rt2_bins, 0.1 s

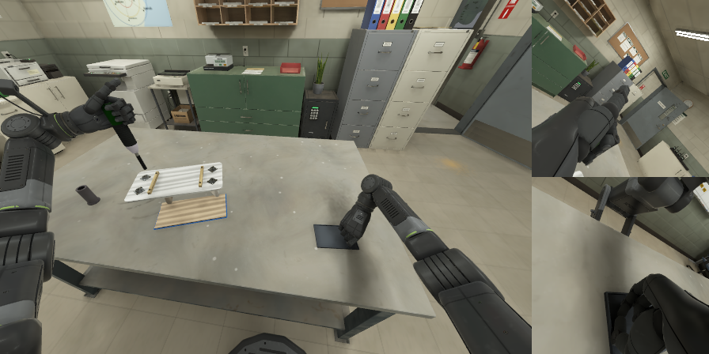R 492 -249 759, 3 6 -100, -87 50 0, 0, tips 18 40 106, 19 54 107, 6 45 63, -10 43 56, -22 42 51. L 538 436 1204, 5 -100 1, -99 -5 -11, 0, tips 65 -95 80, 22 -34 67, 5 -36 73, -11 -33 72, -29 -44 76. Base. Head 7 38. Camera 106 13 1374, 75 10 -66, 13 -99 -1

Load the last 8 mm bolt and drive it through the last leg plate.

0 128 128 129 128 128 128 255 128 127 128 128 129 128 128 128 129 128 127 129 128 128 128 128 128 128 128 128 128 254 128 128 128 128 128 128 128 128 128 128 128 128 128 128 128 128 128 128 128 128
